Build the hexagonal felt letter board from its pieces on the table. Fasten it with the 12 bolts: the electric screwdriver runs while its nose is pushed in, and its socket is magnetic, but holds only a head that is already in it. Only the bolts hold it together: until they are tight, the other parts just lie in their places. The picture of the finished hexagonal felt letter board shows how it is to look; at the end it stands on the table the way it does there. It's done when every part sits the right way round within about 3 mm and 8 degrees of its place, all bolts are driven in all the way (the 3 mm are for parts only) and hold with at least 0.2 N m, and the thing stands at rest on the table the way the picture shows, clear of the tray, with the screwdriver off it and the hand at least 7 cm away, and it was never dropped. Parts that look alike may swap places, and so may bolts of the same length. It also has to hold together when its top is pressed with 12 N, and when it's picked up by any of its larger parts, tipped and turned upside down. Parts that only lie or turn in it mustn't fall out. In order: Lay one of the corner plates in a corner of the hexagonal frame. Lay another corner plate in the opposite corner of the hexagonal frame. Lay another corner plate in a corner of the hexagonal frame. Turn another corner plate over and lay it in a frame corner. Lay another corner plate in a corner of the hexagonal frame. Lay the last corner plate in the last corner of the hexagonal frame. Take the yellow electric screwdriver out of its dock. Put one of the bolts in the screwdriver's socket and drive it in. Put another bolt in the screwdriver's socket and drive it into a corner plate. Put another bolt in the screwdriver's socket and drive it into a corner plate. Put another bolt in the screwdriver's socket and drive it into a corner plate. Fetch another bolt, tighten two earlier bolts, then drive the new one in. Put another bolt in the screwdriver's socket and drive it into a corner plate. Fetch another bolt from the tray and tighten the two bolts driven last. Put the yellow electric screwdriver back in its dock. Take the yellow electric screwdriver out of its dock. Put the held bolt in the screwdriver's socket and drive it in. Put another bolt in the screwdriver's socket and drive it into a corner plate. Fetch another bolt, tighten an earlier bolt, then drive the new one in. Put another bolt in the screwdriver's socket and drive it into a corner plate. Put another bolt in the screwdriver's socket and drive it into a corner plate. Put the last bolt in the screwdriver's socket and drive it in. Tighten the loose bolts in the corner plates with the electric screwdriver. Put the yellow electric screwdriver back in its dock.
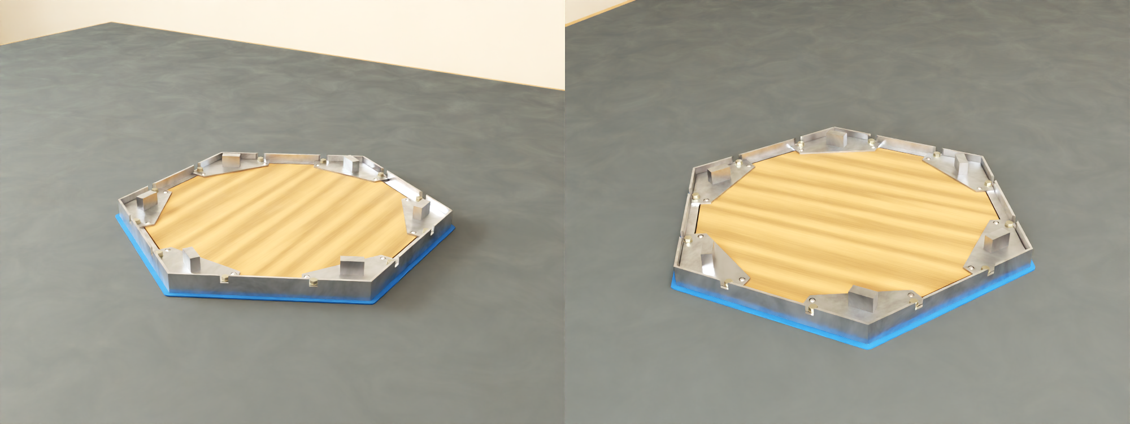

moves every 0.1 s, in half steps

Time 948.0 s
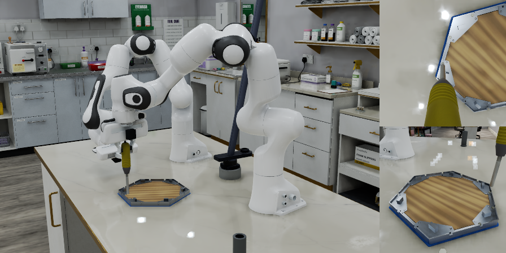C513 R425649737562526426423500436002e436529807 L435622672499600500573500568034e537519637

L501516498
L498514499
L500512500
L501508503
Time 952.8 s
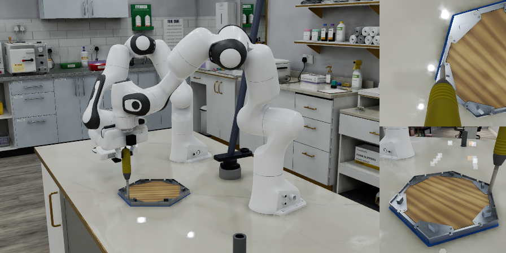C513 R425649737562526426423500436002e436529807 L435628672499600500573500568034e534521635

hold
hold
hold
hold
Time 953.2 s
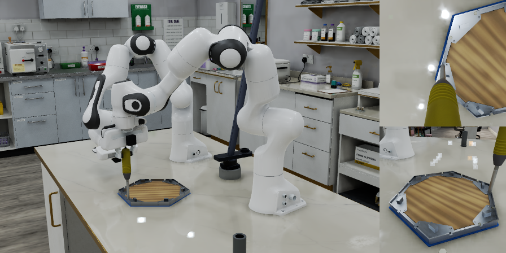C513 R425649737562526426423500436002e436529807 L435627672500600500573500568034e534521636

hold
hold
hold
hold
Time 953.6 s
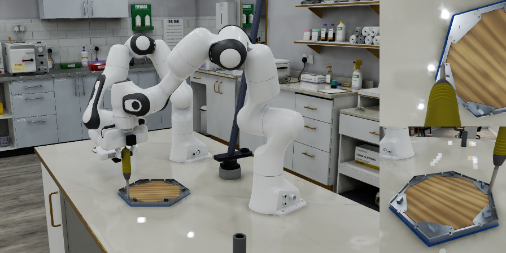C513 R425649737562526426423500436002e436529807 L435627672500600500573500568034e534521636

hold
hold
L500504500
L500506500
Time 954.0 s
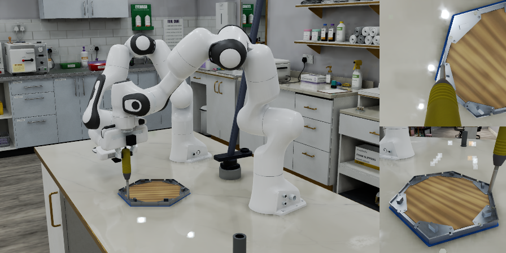C513 R425649737562526426423500436002e436529807 L435628672500600500573500568034e534521635

L500508500
L500510500
hold
hold
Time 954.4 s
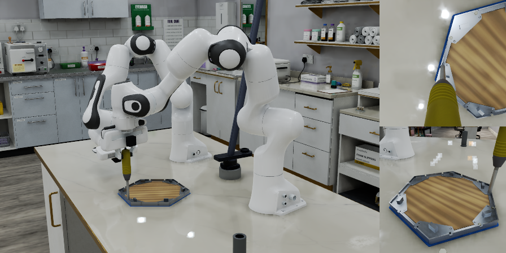C513 R425649737562526426423500436002e436529807 L435628672500600500573500568034e533521635

L502500501
L502496501
L500498500
L501500498
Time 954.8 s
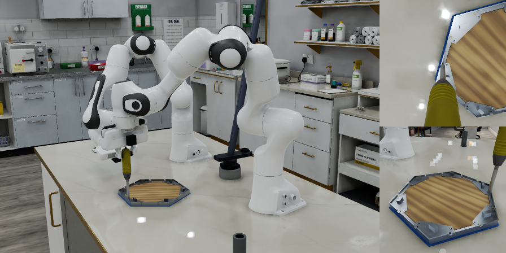C513 R425649737562526426423500436002e436529807 L435628672499600500573501568034e534521636

hold
L500500500
hold
hold
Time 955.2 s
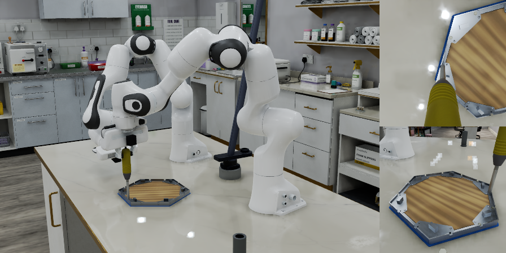C513 R425649737562526426423500436002e436529807 L435628672499600500573500568034e534521636

hold
hold
hold
hold
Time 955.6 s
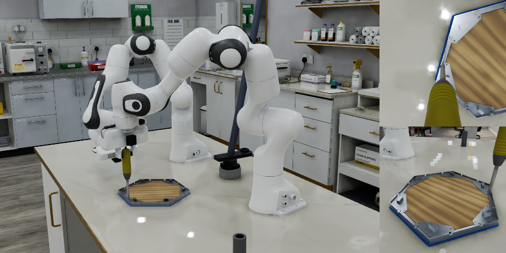C513 R425649737562526426423500436002e436529807 L435628672499600500573500568034e534521636

hold
hold
hold
hold
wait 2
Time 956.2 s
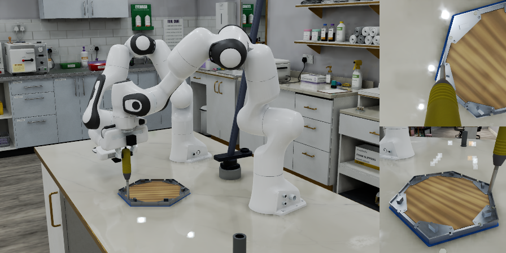C513 R425649737562526426423500436002e436529807 L435628672499600500573500568034e534521636

L500502500
L500506500
L500510500
L500510500
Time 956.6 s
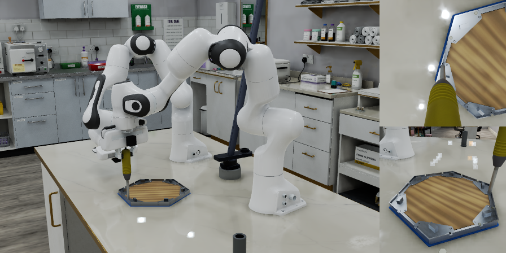C513 R425649737562526426423500436002e436529807 L435628672499600500573500568034e533521635

L500502500
L500494500
hold
L500498500
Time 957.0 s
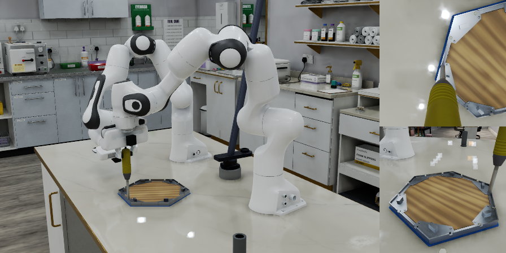C513 R425649737562526426423500436002e436529807 L435628672499600500573500568034e534521636

hold
hold
hold
hold
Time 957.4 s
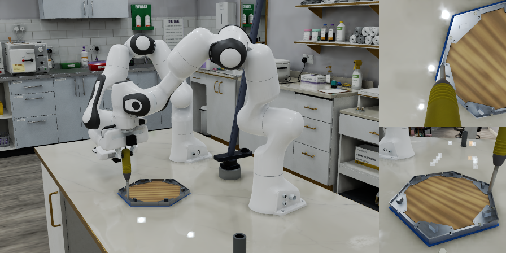C513 R425649737562526426423500436002e436529807 L435628672499600500573501568034e534521636

hold
hold
hold
hold
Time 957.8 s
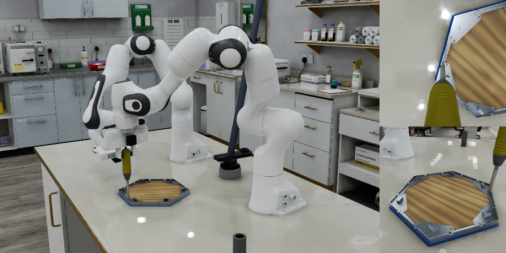C513 R425649737562526426423500436002e436529807 L435628672499600500573501568034e534521636

hold
hold
hold
hold
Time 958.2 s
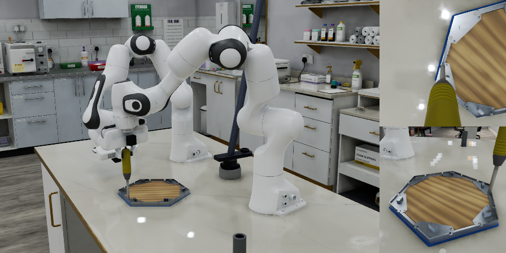C513 R425649737562526426423500436002e436529807 L435628672499600500573501568034e534521636

L500498500502500501500
hold
hold
hold
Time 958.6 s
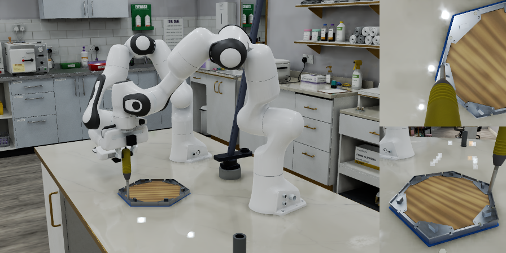C513 R425649737562526426423500436002e436529807 L435628672499600500573501568034e534521636

hold
hold
hold
hold
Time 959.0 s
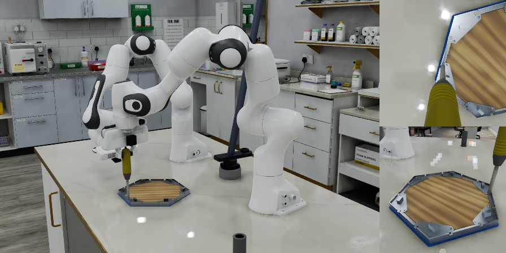C513 R425649737562526426423500436002e436529807 L435628672499600500573501568034e534521636

hold
hold
hold
L499500502
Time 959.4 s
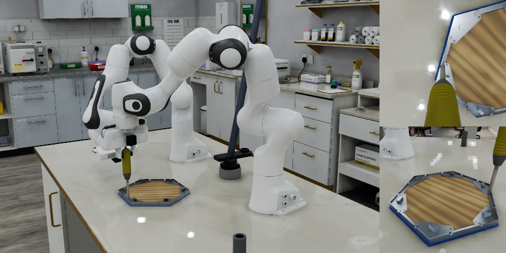C513 R425649737562526426423500436002e436529807 L435628672499600500573501568034e534521636

L499502502
L499506502
L500512500
L500508500
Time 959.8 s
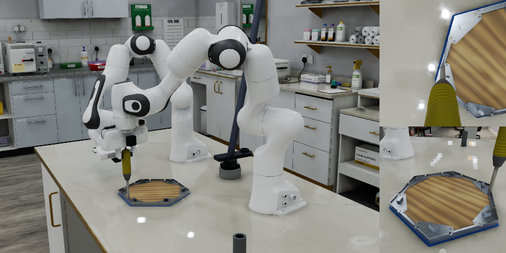C513 R425649737562526426423500436002e436529807 L435628672499600500573501568034e533521636

L500500500
L500496500
L500498500
hold
